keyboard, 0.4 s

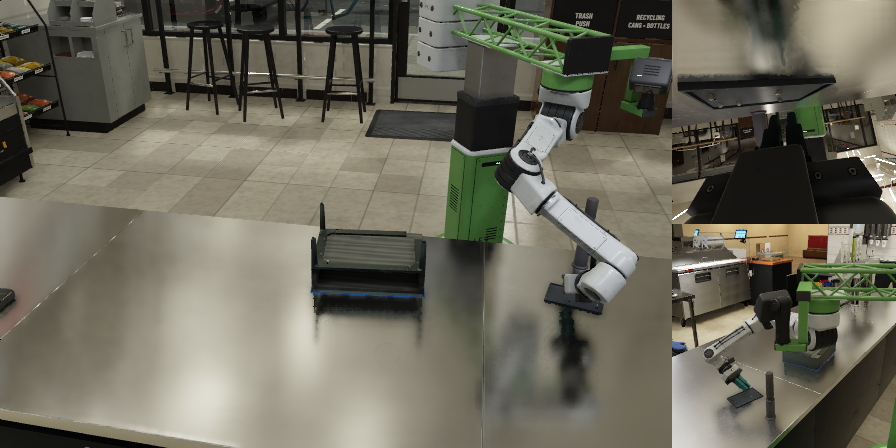R 629 917 1439, 4 54 84, -100 0 5, 11. Base. Camera 965, 0 45 89, 100 1 0

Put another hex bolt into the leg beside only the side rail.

> d5 f11 w2
